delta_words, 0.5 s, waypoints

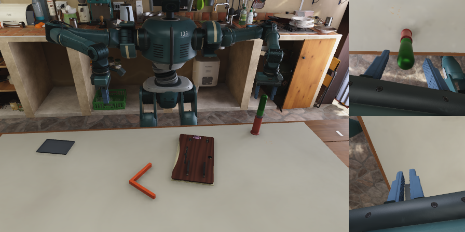R -281 507 885, 1 100 0, 10 0 -100, 12. L 459 557 1032, 0 100 -1, -99 0 11, 66. Base. Camera 1543, 1 55 83, 100 -2 0

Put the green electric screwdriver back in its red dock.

R right 0 L left 40 up 57 near 5 tipaway 0 B500500500
